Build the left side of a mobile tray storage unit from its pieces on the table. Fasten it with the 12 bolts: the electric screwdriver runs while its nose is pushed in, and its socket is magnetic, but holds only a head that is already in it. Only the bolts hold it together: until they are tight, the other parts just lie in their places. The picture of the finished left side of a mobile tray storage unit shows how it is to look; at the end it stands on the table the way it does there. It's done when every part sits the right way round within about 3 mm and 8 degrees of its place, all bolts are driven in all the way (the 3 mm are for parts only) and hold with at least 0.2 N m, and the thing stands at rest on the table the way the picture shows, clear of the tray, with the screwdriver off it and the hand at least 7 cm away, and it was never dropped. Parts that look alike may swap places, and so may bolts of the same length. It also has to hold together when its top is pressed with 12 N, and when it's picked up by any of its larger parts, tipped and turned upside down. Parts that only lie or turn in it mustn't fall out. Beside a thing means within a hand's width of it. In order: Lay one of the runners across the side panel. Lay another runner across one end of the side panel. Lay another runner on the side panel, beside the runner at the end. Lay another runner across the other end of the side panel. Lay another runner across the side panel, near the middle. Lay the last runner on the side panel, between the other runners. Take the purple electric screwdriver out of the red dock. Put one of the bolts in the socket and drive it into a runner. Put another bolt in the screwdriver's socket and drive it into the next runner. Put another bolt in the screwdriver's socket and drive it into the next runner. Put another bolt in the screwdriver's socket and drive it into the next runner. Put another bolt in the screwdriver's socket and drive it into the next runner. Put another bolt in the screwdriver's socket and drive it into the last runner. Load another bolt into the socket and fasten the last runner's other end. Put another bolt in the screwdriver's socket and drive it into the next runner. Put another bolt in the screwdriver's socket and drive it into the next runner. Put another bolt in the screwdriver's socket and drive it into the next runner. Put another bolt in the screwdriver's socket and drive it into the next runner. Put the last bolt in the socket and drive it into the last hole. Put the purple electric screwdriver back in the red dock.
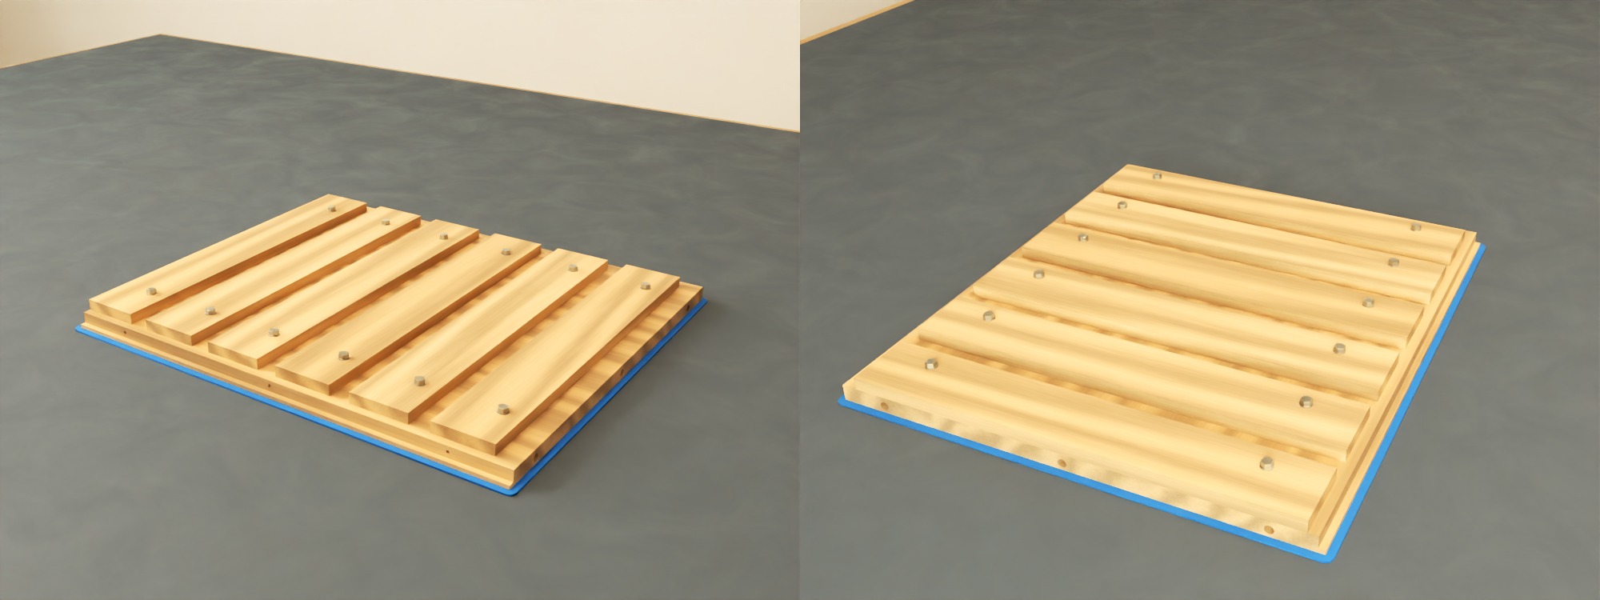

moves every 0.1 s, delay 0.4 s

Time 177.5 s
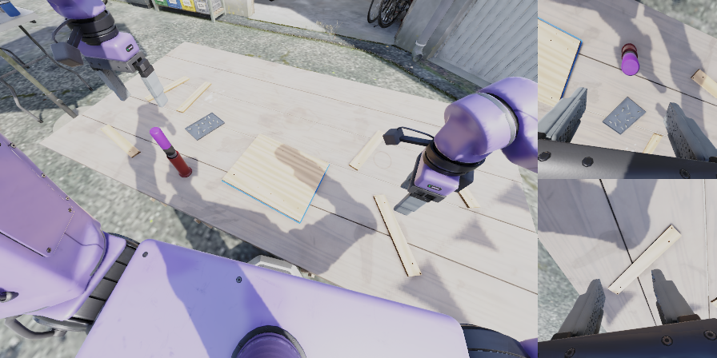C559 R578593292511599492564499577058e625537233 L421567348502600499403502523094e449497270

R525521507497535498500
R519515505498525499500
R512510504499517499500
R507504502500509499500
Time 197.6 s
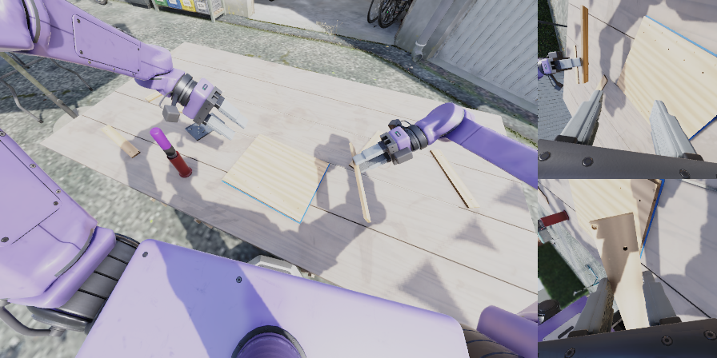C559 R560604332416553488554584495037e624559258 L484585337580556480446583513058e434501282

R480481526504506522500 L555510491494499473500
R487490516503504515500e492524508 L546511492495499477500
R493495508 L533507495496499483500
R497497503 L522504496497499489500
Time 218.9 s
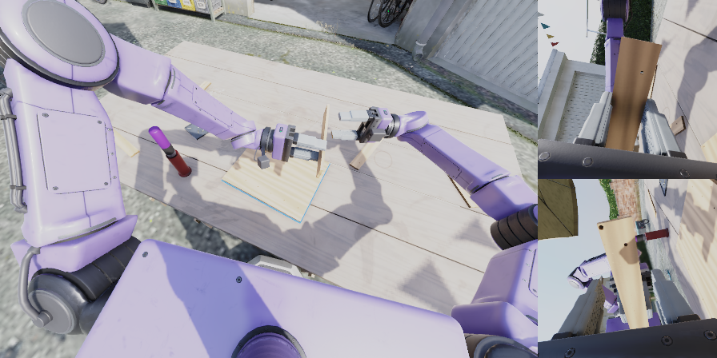C560 R550589350400502502502600500058e618577267 L531590324596509475491600502037e437514301

R526504511498516492500 L474500483505505518500e459496479
R530505513498520490500 L473502487506505519500e427512499
R539506515496527486500 L469506491508505523500e418523508
R549508518493535483500 L466512502512505526500e440521508
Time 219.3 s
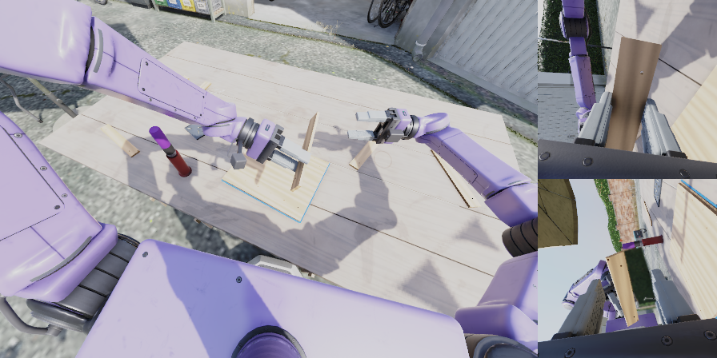C559 R562590352401507512507600499058e622575262 L516586312585544471459590513037e438499278

R558509519490539482500 L466522512514505528500e481507502
R562509519488541483500 L469531522514505528500
R563508519486541484500 L472541532512505528500
R563508518484541485500 L474547540512506527500
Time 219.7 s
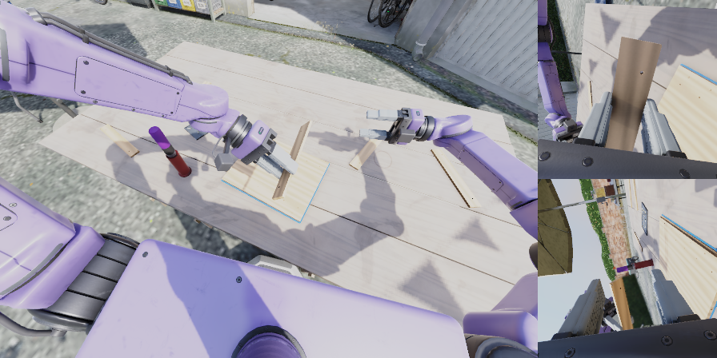C560 R573592356409520536519598493058e627571251 L507587307571564470440577522037e415504277

R562507516483541487500 L474551544512506526500
R562508512482541490500 L475552546513506525500
R561508506481542492500 L475552547514505525500
R560508499480542494500 L477550545513505524500
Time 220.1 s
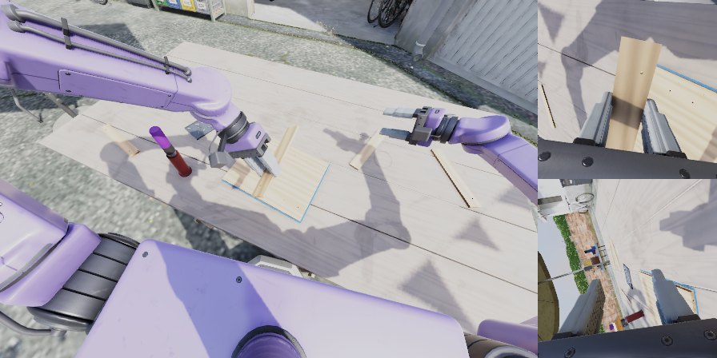C559 R593595363439543567528590468058e630565242 L497597315546586478422551536037e423502280

R558507492478542496500 L480547539512505521500
R557506485478542498500 L485542529509504515500
R554506477478542500500 L491537517506503509500
R552506469478542503500 L496529507
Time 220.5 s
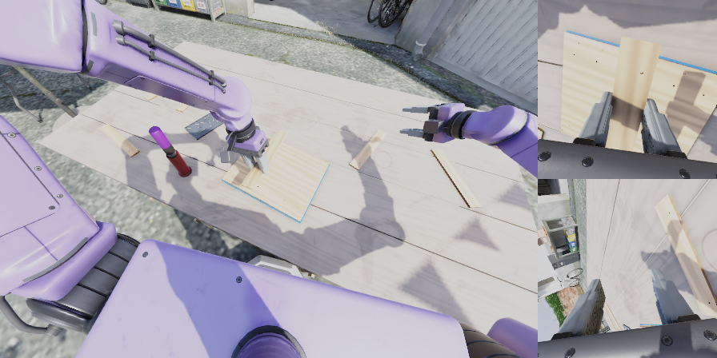C559 R614598366479563575515578439058e630556241 L489614330519598489414522546037e444504287

R549506463479542505500 L498521501
R546506459479542508500 L499514499
R544506456481542510500
R542506455482542513500
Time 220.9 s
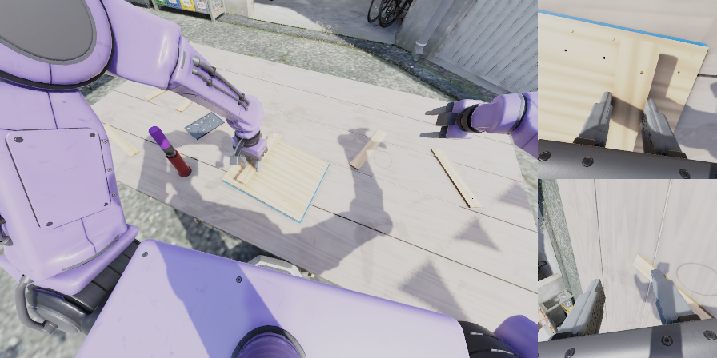C560 R632601361512580559483560422058e627548244 L484627339502600498414503550037e456509293

R541506455484542515500 L500500500
R539505456486541517500
R537505457488541519500
R534503461490538518500
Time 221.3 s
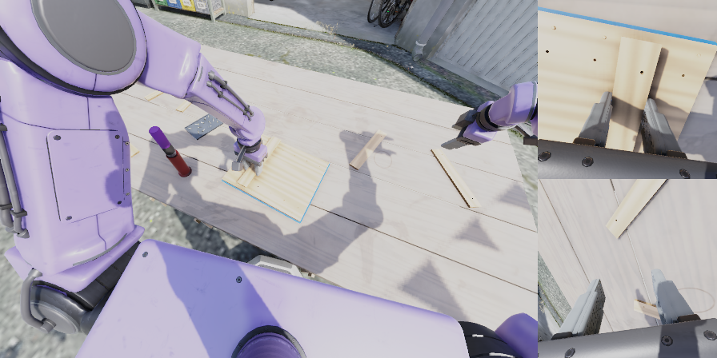C559 R648603348525592531441540429058e625545246 L484632339502600498414502551037e458511295

R529503465493534517500
R523501474496527513500
R516501481498519510500
R510501489499512506500
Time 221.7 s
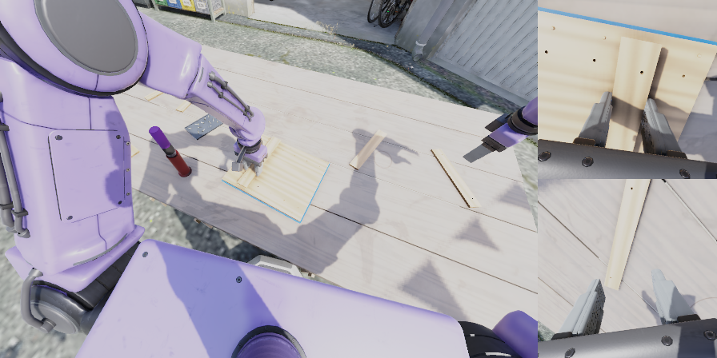C559 R661605333514599507409516461058e624545250 L484632339501600498414502551037e458511295

R504501495499506503500
hold
hold
hold
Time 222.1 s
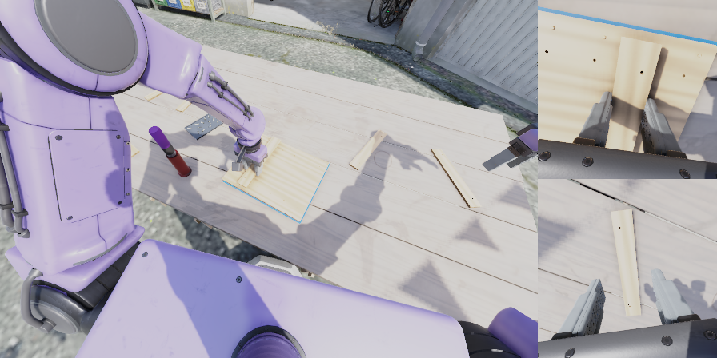C559 R669606324500600500401500490058e624548252 L484632339501600498414502551037e458511295

hold
hold
R500499500
hold
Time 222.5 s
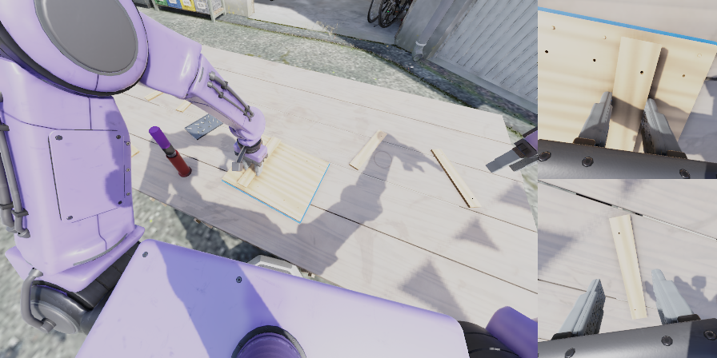C559 R670606324498600499400498494058e624548253 L484632339501600498414502551037e458511295

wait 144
L500501500
L500503500500499500500
L500505500
L500506500
L500506500499500499500
L500506500
L500504500
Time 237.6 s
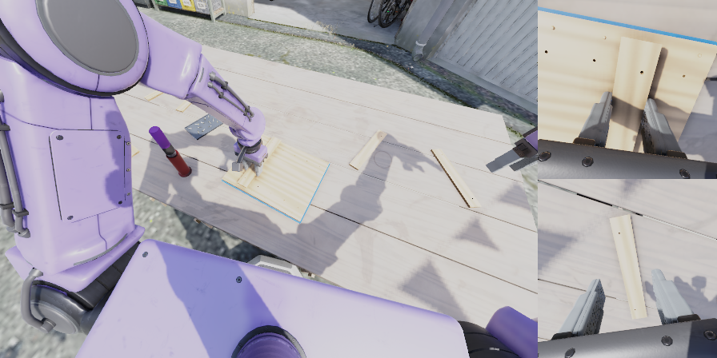C559 R670606324498600499400498493058e624548253 L484632339501600498414502551037e458512295

L500503500
hold
hold
L500502499500500500500
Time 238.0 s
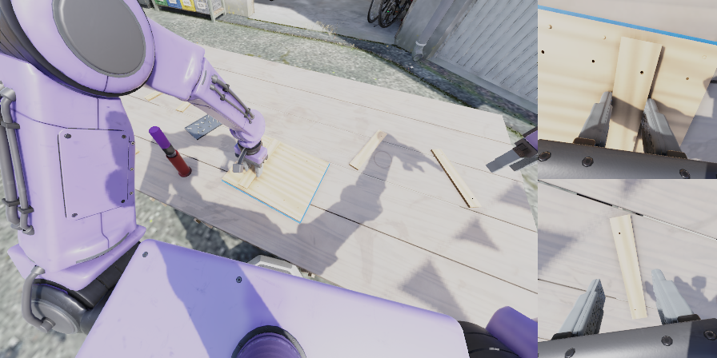C559 R670606324498600499400498493058e624548253 L484635339502600497414503550037e458513297

R500500500
hold
hold
hold
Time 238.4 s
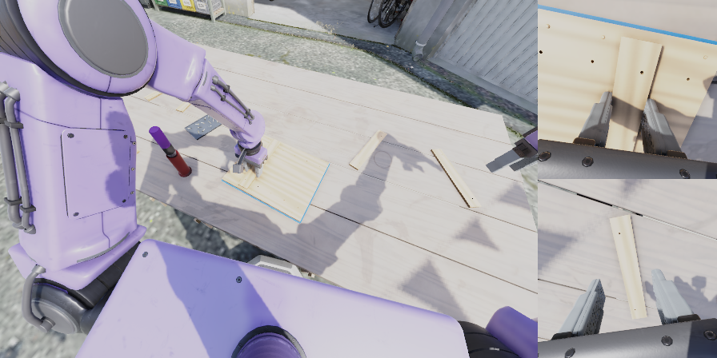C559 R670606324498600499400498493058e624548253 L484635340502600498414503550037e458513297

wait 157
L500502499499500500514
L500502499499500500504
R500501500
R499504501
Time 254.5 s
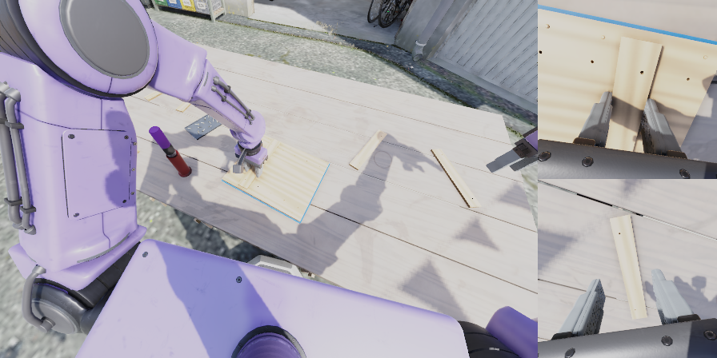C559 R670606324498600499400498493058e624548253 L484635339501600498414502550037e459513296

R500508501 L500501500500500499500
R500516500
R500524500 L500500500
R500534500 L500497500
